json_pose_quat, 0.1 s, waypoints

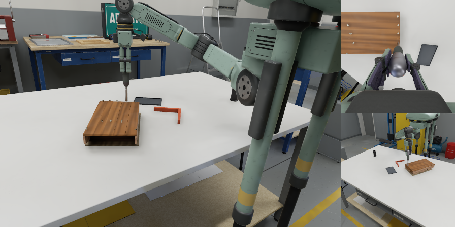R 762 186 226, 0 1 -100, 87 -49 -1, 33. Base. Camera -174 598 460, 75 -53 -40, -56 -83 5
{"arm": {"position": [0.762, 0.186, 0.226], "rotation": [0.004, -0.862, -0.507, 0.000], "gripper": 0.033}, "base": [0.000, 0.000, 0.000]}

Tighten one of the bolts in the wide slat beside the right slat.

{"arm": {"position": [0.762, 0.185, 0.227], "rotation": [-0.001, -0.862, -0.507, 0.006], "gripper": 0.015}}
